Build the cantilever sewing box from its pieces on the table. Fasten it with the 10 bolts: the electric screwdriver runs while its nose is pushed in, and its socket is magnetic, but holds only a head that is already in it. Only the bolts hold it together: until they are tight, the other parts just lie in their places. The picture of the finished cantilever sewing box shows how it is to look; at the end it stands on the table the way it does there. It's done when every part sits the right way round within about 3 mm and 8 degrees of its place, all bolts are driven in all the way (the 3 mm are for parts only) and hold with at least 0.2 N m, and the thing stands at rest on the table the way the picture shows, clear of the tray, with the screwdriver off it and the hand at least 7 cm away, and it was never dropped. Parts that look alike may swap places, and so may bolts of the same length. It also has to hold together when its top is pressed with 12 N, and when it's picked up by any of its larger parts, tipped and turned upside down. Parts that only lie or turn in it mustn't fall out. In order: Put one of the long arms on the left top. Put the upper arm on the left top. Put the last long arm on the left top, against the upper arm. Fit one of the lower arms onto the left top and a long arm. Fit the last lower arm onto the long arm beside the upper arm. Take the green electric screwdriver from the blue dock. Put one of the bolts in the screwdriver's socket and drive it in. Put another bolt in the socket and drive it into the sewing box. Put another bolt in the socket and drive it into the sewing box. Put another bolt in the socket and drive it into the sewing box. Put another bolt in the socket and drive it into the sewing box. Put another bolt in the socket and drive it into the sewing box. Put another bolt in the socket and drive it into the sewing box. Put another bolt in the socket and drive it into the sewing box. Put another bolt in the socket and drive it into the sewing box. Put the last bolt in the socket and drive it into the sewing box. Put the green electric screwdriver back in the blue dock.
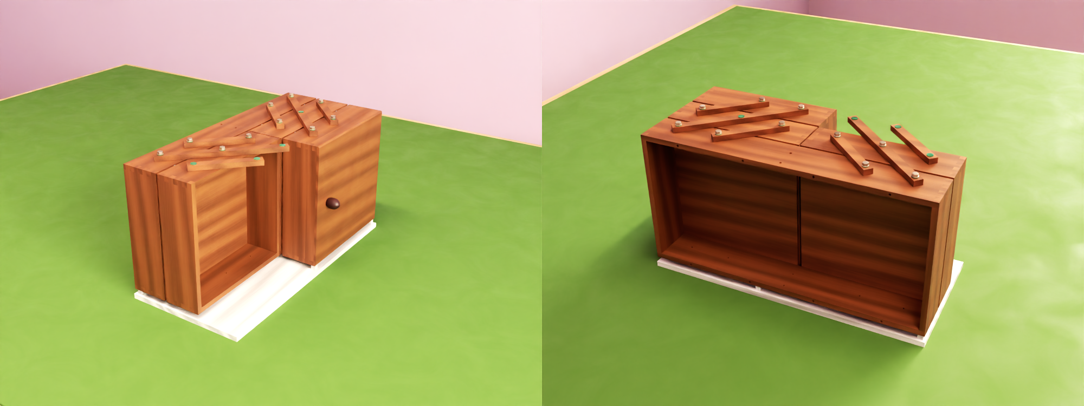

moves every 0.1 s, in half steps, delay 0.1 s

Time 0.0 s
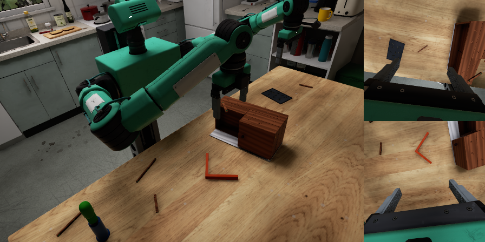C538 R529608390500600500575500566110e450592360 L607618492500600500425500434110e582603572

R496498500 L497498499
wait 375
R498500501 L497498502
hold
Re501496497 Le499488503
hold
Re498490492 Le498480505
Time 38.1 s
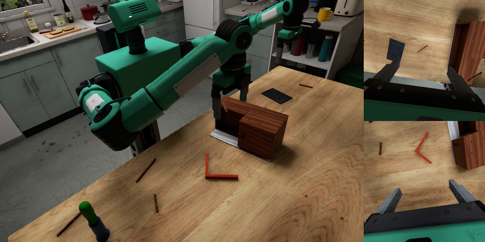C538 R529608390500600500575500566110e450592360 L607618492500600500425500434110e582602573

Re498488492 L496500500e498476508
R497498499 L497498499e498470508
Re498486492 Le498474508
Re496486493 Le497472506
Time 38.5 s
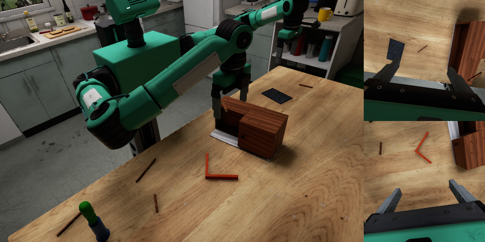C538 R529608390500600500575500566110e449589358 L607618492500600500425500434110e581597575

Re497484495 Le497468506
Re497484495 Le498468508
Re497482495 Le497466506
Re497482495 Le497466506
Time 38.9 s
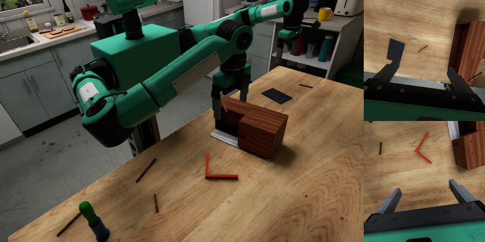C538 R529608390500600500575500566110e448585356 L607618492500600500425500434110e580591577

Le498468505
R496498500 Le499470503
Le499474503
Le499476503
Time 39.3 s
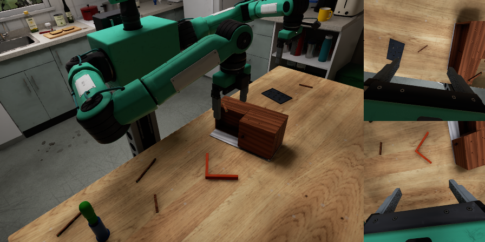C538 R529608390500600500575500566110e447581355 L607618492500600500425500434110e579584578

L496496500
R497496499 L496494500e502484499
hold
hold
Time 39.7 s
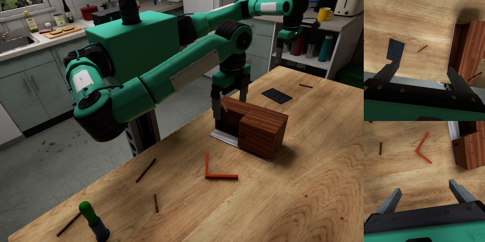C538 R529608390500600500575500566110e447579355 L606618492500600500425500434110e579581579

hold
hold
hold
hold
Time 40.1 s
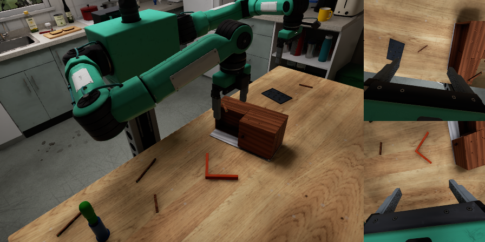C538 R529608390500600500575500566110e446578354 L606618492500600500425500434110e579580579

R497498502
hold
B499502500
B498510500
B495521500
B492533500
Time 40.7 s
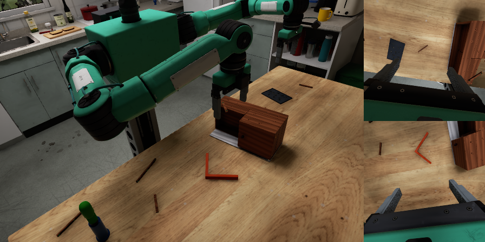C538 R529608391500600500575500566110e448578356 L607617493500600500425500434110e580580581

B489543500
B486551500
B485557500
B484561500
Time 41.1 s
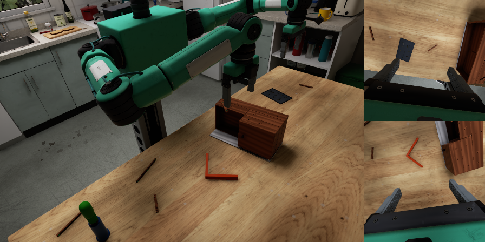C538 R540608406500600500575500566110e458578371 L617618508500600500425500434110e590580596

B484563500
B484563500
B485560500
B486554500
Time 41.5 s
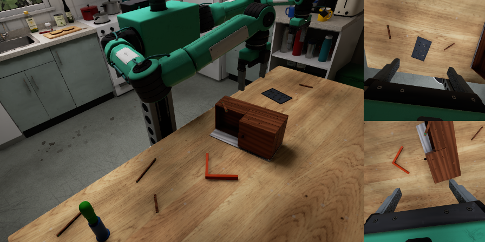C538 R556608429500600500575500566110e473578394 L633618531500600500425500434110e605580618

B488546500
B491536500
B494526500
B496514500
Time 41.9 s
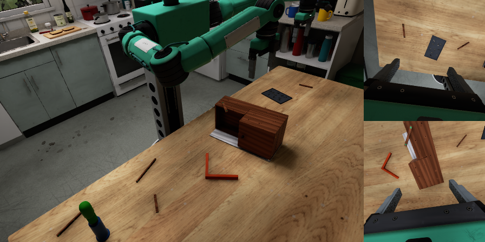C538 R567608447500600500575501566110e484578410 L645618548500600500425500434110e617580635

hold
L495496498
hold
hold
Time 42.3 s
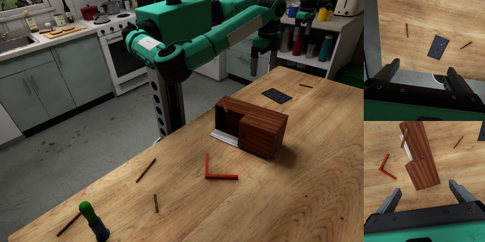C538 R569608449500600500575500566110e486578414 L646618551500600500425500434110e619580638

hold
hold
hold
hold
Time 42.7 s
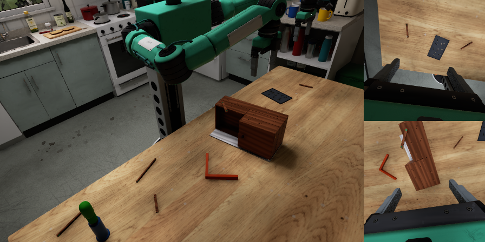C538 R569608450500600500575500566110e487578414 L647618551500600500425500434110e619580639

hold
hold
hold
hold
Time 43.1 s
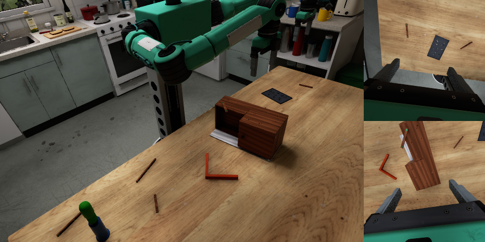C538 R569608449500600500575500566110e487578414 L647618551500600500425500434110e619580638

hold
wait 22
R490500499500502500460 L494498497500500500460
R477504492500504500460e478484489 L486498487498502501460
R463510484500506500460e458468482 L474496474498502504460e511492482
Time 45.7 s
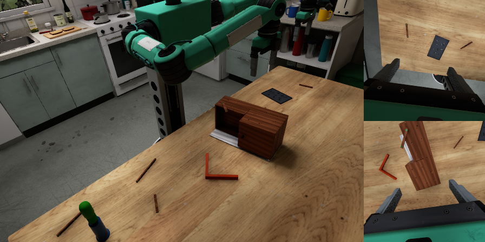C538 R569608449500600500576500565104e486578413 L647618551500600500425500434106e619580638

R449518476499510498460e442466478 L460496458497504506460
R432526469500514500466 L449500442496506509460
R418530464502516499500 L438504427494506510500
R408536460502518499500 L430506420494506510500
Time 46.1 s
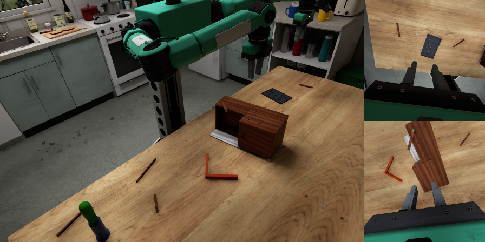C538 R559612444500600499580500560030e474573409 L639618542495600498423495437026e622578633

R406536456500518500500 L426504418494508510500e526480437
R408534455501518502500e405518483 L426502418493508511500
R409534457501520502500 L430502420493508511500
R407534458500520500500 L429504419493508511500
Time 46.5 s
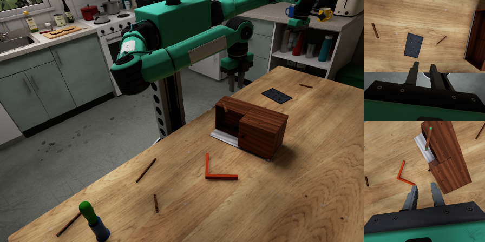C538 R539620435500600500587500549030e453579403 L624619524487599494420486441026e628574621

R405536457500518500500 L427506415493508511500
R402532457500518500500 L426502413493508511500
R403532458498520501500 L425500416493508511500
R404532460498520501500 L426500418493506511500e511492413
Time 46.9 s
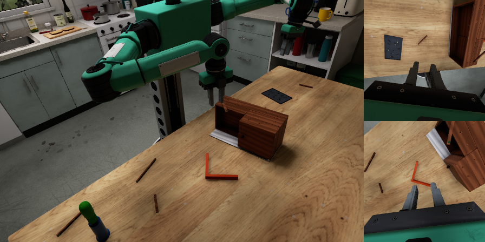C538 R519628426501600500593499536030e429583403 L609621506479597490418477447026e632572604

R404534460501518502500 L430502420493506511500
R405534457501518502500 L431504422493508511500
R406532459500518500500 L429502423493508513500e499500413
R407530461500520500500 L430500420493508511500
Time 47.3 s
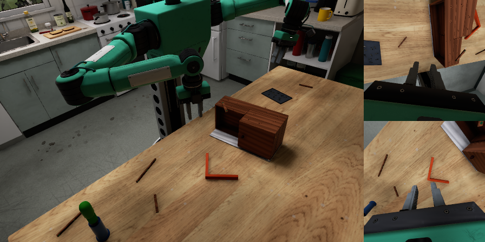C538 R499635417500600500598500522030e406587408 L594621488470595487418468453026e634571586

R405532462500520500500 L429498419493508511500
R407534461500518500500 L430500418493506511500
R410534459498518501500 L432506417493506511500e483512409
R412532458498520501500e435494548 L431508419493508511500
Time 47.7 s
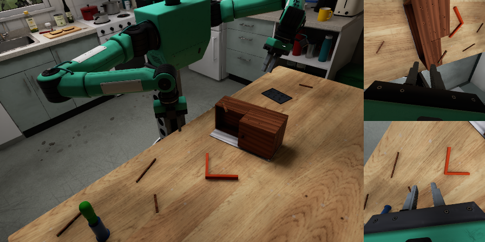C538 R479643408500600500600500508030e386588419 L579622471462591485419459459026e632572566

R409534462500520500500 L429508423493508511500
R405534462500518500500 L428506426493506511500
R404536460498518501500 L432504424493506511500
R406534456498520501500 L432500421491508512500e463522418
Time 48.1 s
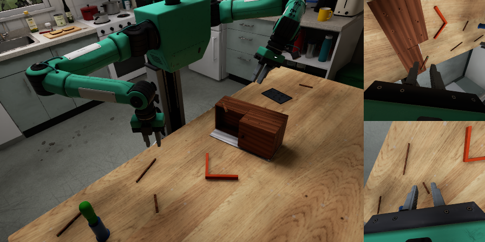C538 R459651399500600500600500494030e371586430 L563624453453587484420451465026e627575547

R409534457500520500500 L430500420493508511500
R407534458500518500500 L431498422493506511500
R406534459500518500500 L436498428493506511500
R408532460498520501500 L445500439494506510500e456520438
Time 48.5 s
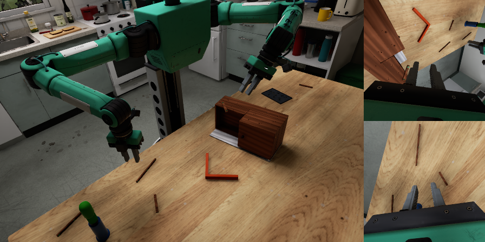C538 R439659389500600500598500480030e363584440 L548624435445582483423443472026e618580529

R410528459498520501500e484498521 L454502450495504507500
R409528457498518501500 L465502462494504506500e467514461
R406530456500518500500e493508511 L475502473496502505500
R407530458500518500500 L485490481
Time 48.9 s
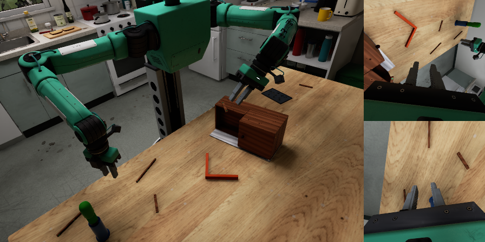C538 R419666379500600500594500466030e358584445 L537625424440578483426437477026e609584518

R407532461498520501500 L493496495498500501500
R408534463498520501500
R411532461498518501500
R420534465498516501500
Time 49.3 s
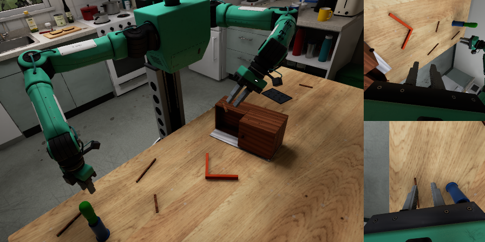C538 R398673370500600500588500453030e358582446 L535625421439577482426436479026e607584516

R441538476498512501500
R463538487498506501500
R486530496
R498518501
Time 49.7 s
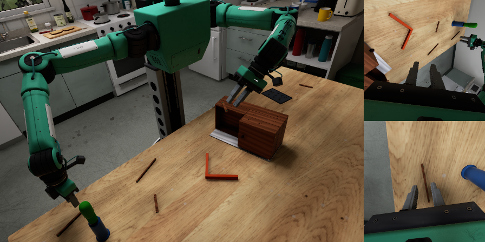C538 R385682364500600500584500445030e360583443 L535625421439577482426436479026e608584516

hold
hold
hold
L499498503
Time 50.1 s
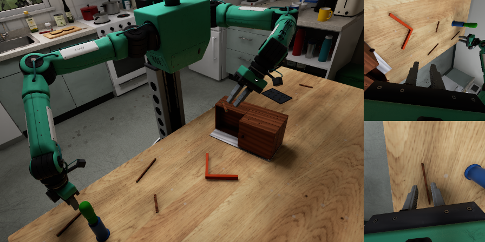C538 R384685364500600500584500445030e361584442 L535625421439577482426436479026e608584516

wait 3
R500498504
hold
R501502502500502500496
R504512502
R505526504
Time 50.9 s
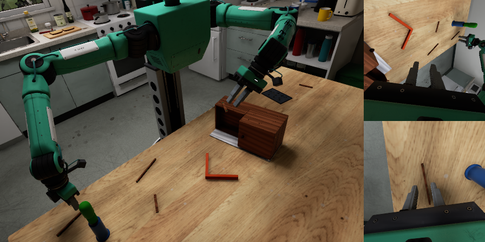C538 R385686364500600500583500445026e361584442 L535625421439577482426436479026e607584516

R504540507
R504544507
R503542505
R504532502
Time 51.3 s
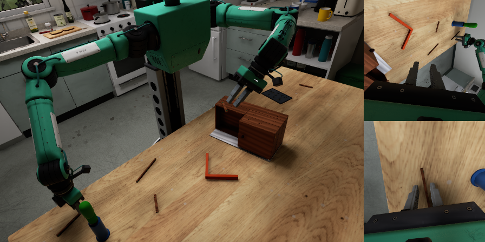C538 R386695365500600500583500445026e363585439 L535625421439577482426436479026e607584516

R501522502500500500500
R501510502
R499502503
hold
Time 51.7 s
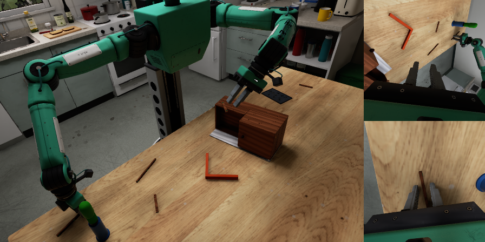C538 R386699364500600500583500445026e365587436 L535625421439577482426436479026e608584516

hold
R501496502500500500474
hold
hold
hold
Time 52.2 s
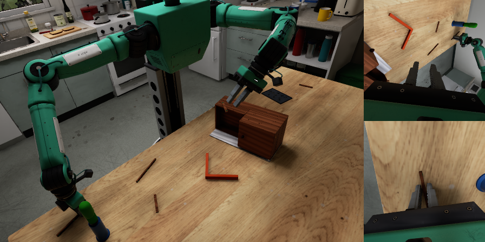C538 R386699364500600500583500445005e366587436 L535625421439577482426436479026e607584516

hold
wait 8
R500496504
R500486504
R503472505
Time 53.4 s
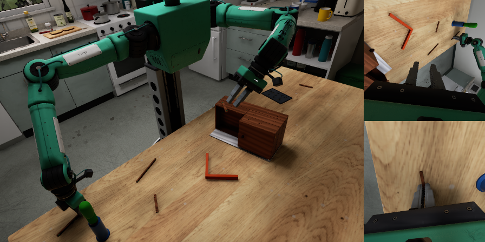C538 R386699365500600500583500445005e365587436 L535625421439577482426436479026e607584516

R515454510499498498500
R534442515499494494500
R559442527499490489500
R581448537498486485500e482494524
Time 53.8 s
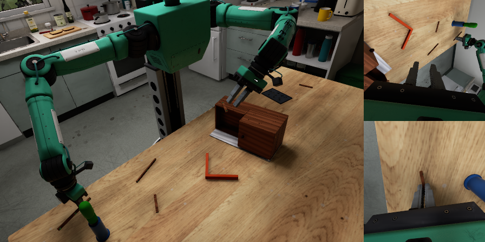C538 R391689367503600499585497447005e362584440 L535625421439577482426436479026e607584516

R594452541497484483500
R598452543498484480500
R596454544498484480500
R594456544498484480500e493504508
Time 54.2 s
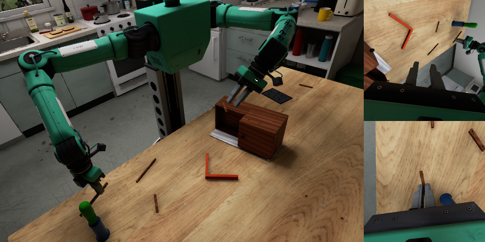C538 R411679375515599498589486457005e358582446 L535624421439577482426436479026e607584516

R594456541499484482500
R596454540499484482500
R597456542497484483500
R598458543496484481500
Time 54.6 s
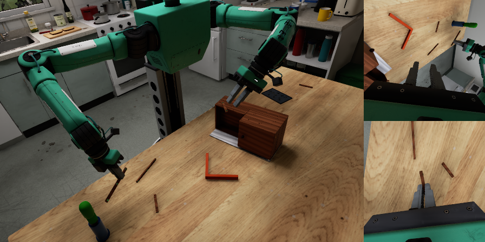C538 R431670384528596500591473468005e357582448 L535625421439577482426436479026e607584516

R598458543498484480500
R599454541498484480500
R596454540497484483500
R593456542497484483500
